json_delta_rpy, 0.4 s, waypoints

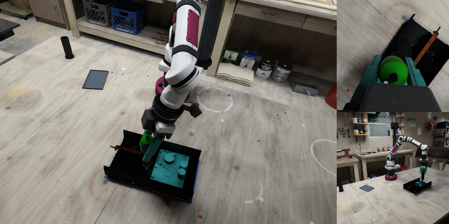R 475 80 958, 18 -24 -95, -81 -59 0, 37. Camera 760 214 1432, -67 -20 -72, -36 93 8

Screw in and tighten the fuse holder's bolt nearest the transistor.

{"arm": {"position": {"x": -0.1, "y": 0.3, "z": 0.8}, "rotation": {"roll": 0.1, "pitch": 0.1, "yaw": 0.0}, "grip": 0.25}}
